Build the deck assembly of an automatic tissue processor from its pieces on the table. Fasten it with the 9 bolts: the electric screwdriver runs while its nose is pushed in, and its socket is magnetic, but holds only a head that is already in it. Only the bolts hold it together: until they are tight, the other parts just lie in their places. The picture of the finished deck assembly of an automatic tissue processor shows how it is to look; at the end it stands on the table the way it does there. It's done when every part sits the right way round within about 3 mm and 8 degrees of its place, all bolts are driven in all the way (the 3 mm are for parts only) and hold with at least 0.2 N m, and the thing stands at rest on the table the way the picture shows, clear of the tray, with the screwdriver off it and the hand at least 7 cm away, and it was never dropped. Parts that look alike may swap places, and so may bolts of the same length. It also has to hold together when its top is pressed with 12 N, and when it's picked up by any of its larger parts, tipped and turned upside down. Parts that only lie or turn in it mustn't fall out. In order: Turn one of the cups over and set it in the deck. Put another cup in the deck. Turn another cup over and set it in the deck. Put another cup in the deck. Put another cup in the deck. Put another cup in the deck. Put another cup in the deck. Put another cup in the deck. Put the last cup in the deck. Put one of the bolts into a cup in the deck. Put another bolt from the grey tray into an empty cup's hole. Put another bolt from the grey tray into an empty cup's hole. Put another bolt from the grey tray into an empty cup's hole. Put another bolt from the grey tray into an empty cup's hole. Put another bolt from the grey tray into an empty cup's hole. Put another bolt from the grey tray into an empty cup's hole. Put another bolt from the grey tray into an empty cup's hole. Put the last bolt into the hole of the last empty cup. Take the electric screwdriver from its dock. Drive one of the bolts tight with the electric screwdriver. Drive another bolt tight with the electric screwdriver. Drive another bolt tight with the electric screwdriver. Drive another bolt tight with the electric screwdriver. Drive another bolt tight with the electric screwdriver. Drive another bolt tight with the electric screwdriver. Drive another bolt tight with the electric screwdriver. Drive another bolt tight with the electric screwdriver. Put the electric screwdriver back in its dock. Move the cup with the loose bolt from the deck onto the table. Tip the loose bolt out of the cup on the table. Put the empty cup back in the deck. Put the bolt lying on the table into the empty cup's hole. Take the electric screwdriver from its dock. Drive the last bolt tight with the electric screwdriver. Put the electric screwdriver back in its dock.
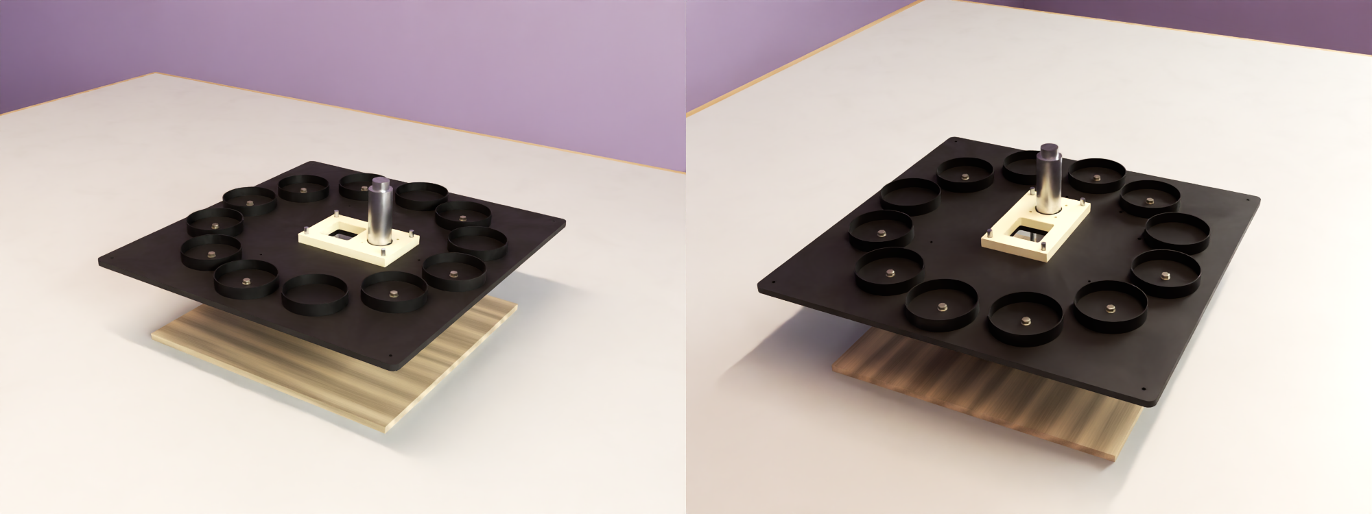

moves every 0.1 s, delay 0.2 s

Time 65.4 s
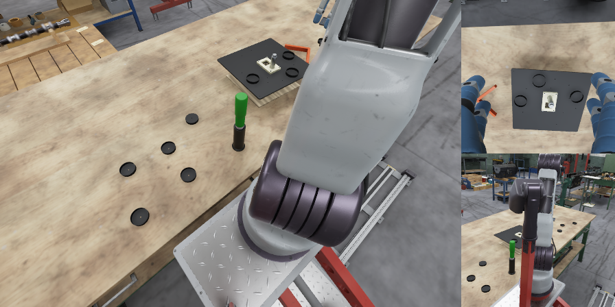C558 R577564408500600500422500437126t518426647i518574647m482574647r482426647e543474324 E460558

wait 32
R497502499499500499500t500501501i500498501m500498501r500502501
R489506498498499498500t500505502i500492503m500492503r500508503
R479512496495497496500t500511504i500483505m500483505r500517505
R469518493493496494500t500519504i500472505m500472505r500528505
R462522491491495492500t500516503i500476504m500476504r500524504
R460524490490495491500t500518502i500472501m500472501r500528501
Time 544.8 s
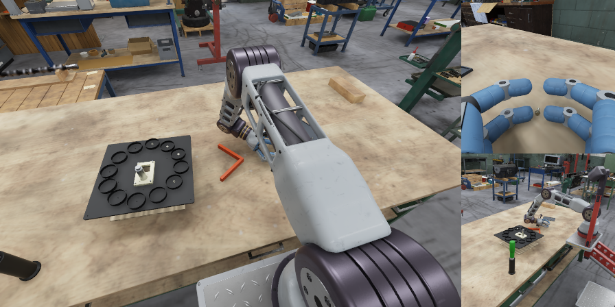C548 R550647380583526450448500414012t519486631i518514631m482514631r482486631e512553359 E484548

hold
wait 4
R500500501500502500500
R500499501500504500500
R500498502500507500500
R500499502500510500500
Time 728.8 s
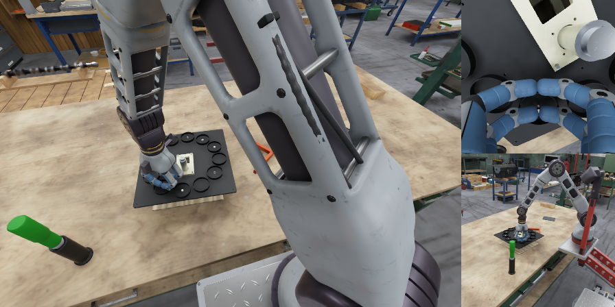C548 R450633336498600496593501464000t518493630i518506629m482508631r482492631e491492304 E484548

R501500500
R501500501
R501501501
hold
hold
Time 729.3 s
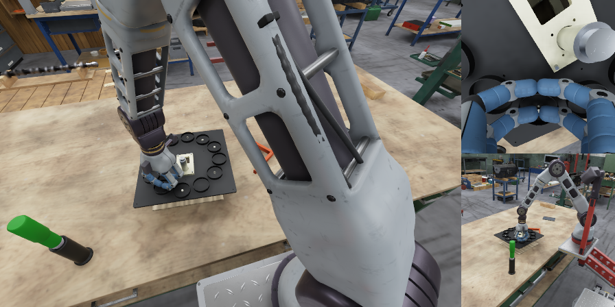C548 R450633336498600496593501464000t518493630i518506629m482508631r482492631e491492304 E484548

hold
hold
hold
hold
hold
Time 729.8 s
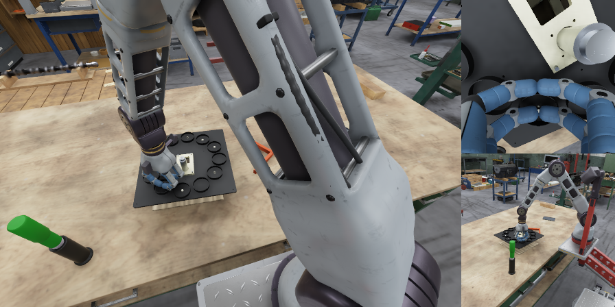C548 R450633336498600496593500464000t518493630i518506629m482508631r482492631e491492304 E484548

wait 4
Rt500499500i500499500m500498499r500502499
Rt500498500i500502500m500500499r500499499
Rt500497501i500504501m500502500r500497500
Rt500497501i500504501m500503500
Ri500503501
hold
hold
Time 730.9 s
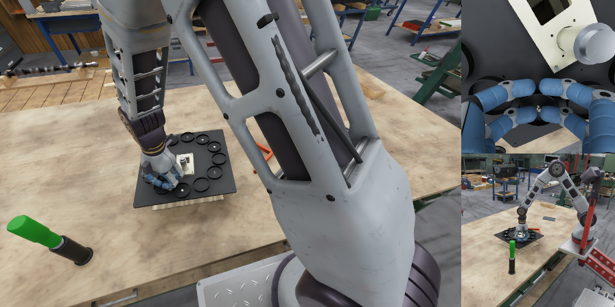C548 R450633336498600496593500464004t518490630i518510630m482510630r482490630e491492304 E484548

R500498500
R500495500
R500494500
R500496500
hold
hold
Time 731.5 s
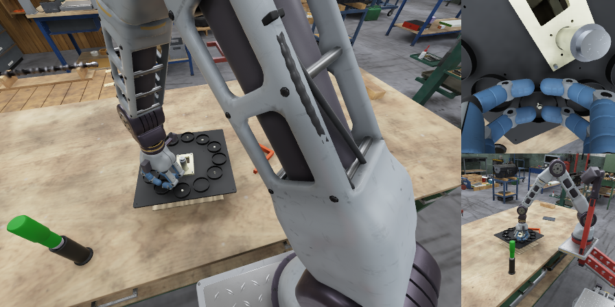C548 R450631336498600496593501464006t518489631i518510630m482511631r482489631e492491303 E484548

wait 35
R500499500
R500496500
R500489499e500490497
R501481498e500482495
R501474498e500477494
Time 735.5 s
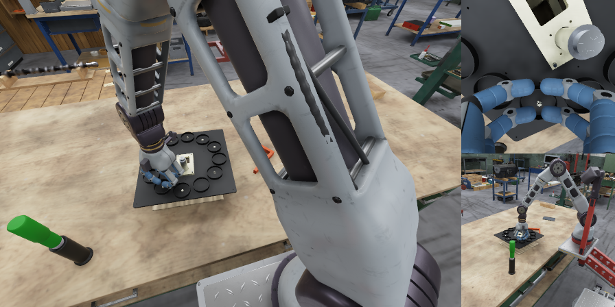C548 R450630336498600496593500464006t518489631i518510630m482511631r482489631e493491303 E484548

R500474499e500477494
R500473500e500477494
R500477501e499480495
R500483502e498485497
R499492503
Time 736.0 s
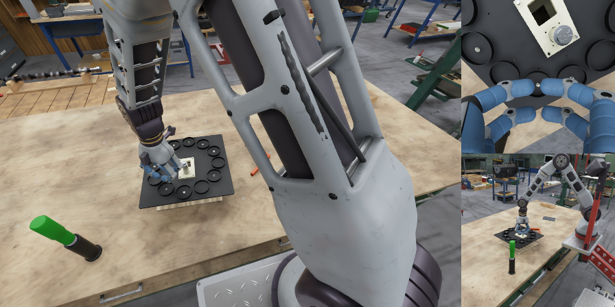C548 R448627342498600496593500464006t518489631i518511630m482511631r482489631e492491305 E484548

hold
hold
R500498499
hold
hold
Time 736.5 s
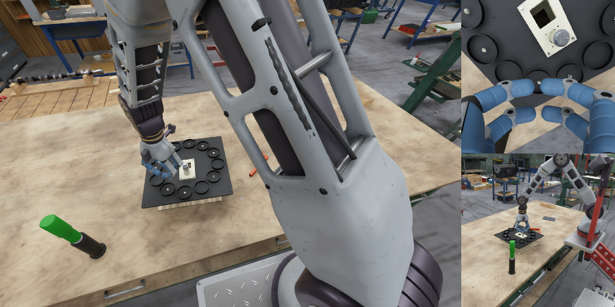C548 R449628346498600496593500464006t518489631i518511630m482511631r482489631e493492308 E484548

hold
Rt500495505i500505505m500505505r500495505
Rt500481513i500522515m500521515r500478515
Rt500460517i500545518m500545518r500455518
Rt500450512i500554511m500553511r500446511
Rt500460504i500539503r500461503
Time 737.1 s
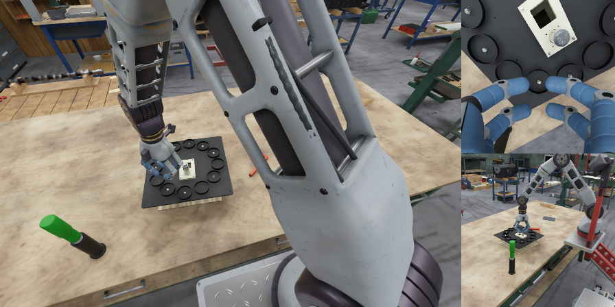C548 R449628346498600496593501464029t518478640i518522641m482523641r482478641e493492308 E484548

Rt500474498i500524497m500524497r500476497
hold
hold
hold
E503500
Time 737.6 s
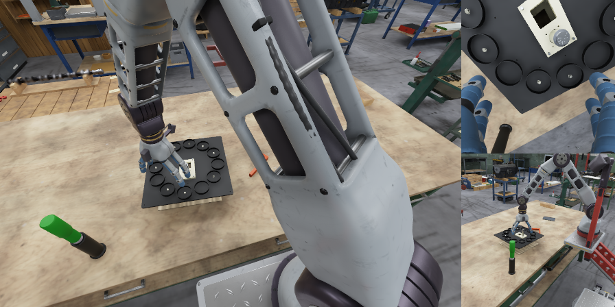C548 R449628346498600496593501464126t518427647i518573647m482573647r482427647e493492308 E484548

E521500
E551500
E585500
E612500
E625500
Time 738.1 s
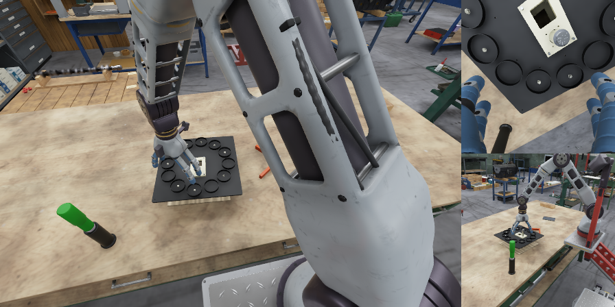C548 R455628349498600497590501457126t518426647i518573647m482574647r482426647e496491308 E491548

E621500
E600500
E566500
hold
hold
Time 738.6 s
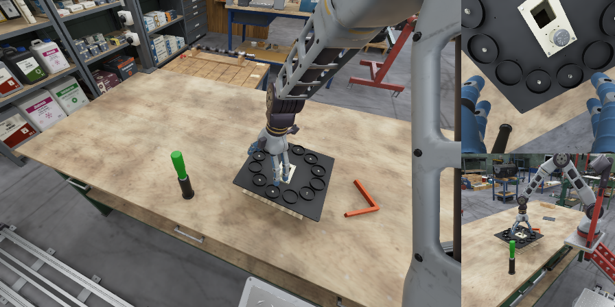C547 R532628358496600498550501413126t518426647i518573647m482574647r482426647e542491301 E525548

hold
hold
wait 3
R499499500500499500500t500502500i500499500m500499500r500501500
R495493500500497499500t500504500i500498500m500498500r500502500
R489484500500495499500t500508502i500489503m500489503r500511503
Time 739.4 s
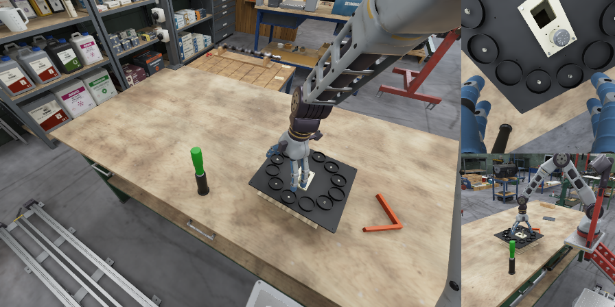C548 R546630349496600499539501408126t518426647i518573647m482574647r482426647e549493291 E530548

R481473500500491500500t500519505i500471506m500471506r500529506
R475465500500488500500t500526504i500460504m500460504r500540504
R470462500500486499500t500530502i500454499m500454499r500546499
R468462502500485499500t500526498i500462494m500461494r500538494
R464465502500484500500t500485496i500517496m500517496r500483496
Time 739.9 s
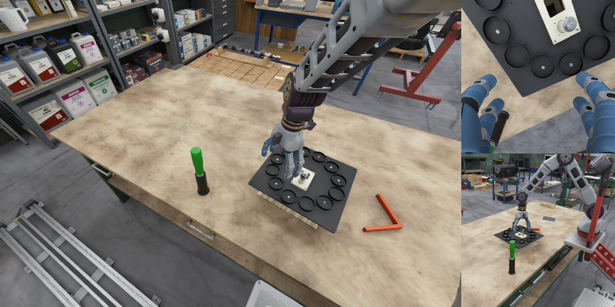C548 R538619349497600499550500414088t518445651i518549652m482549652r482451652e545488285 E530548

R461469501500482500500t500497496i500519497m500519497r500481497
R456476501500480500500t500493496i500524498m500524498r500477498
R453483502500478500500t500508498i500505498m500505498r500495498
R450492503500477500500t500499499i500504499m500504499r500496499
R449499503501477500500
